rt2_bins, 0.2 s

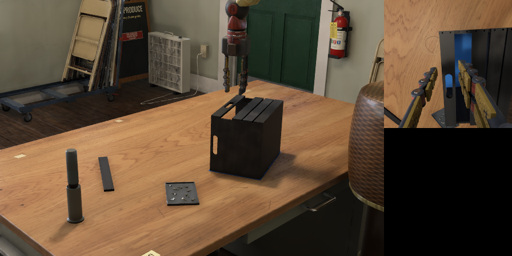R 596 183 249, 0 -1 -100, -92 -38 0, 42. Base. Camera -640 1611 778, 67 -66 -34, -70 -72 1

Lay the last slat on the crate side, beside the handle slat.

0 128 126 128 129 128 128 174 128 139 128
